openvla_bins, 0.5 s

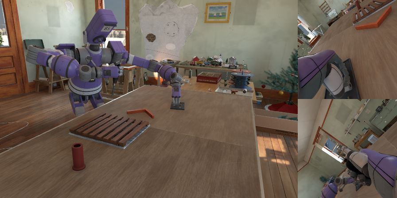R -158 -184 1230, 49 -25 84, 87 16 -46, 0, tips 69 94 79, 21 34 76, 5 31 65, -11 31 66. L 178 54 1472, -2 98 22, 4 -22 97, 0, tips 17 -40 107, 19 -54 108, 7 -43 74, -10 -41 66. Base. Camera 1237, 2 -96 -29

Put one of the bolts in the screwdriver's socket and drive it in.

128 128 128 128 128 128 0 128 128 128 128 128 128 128 128 128 128 128 128 128 128 127 128 128 128 0 129 124 125 129 132 126 128 128 125 128 128 126 128 128 128
